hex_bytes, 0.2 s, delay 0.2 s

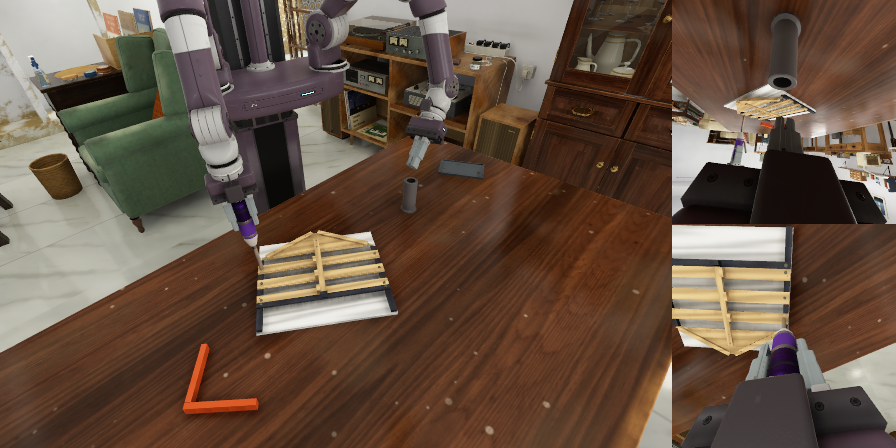R -230 483 625, 7 100 -1, -93 6 -35, 34. L 186 498 870, -41 71 -57, 76 -8 -65, 2. Base. Camera 1423, -3 63 78, 100 5 0

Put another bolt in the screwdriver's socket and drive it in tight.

8078FE81397280A805FFF6DE76E9818EB7F98DEFFF800800800
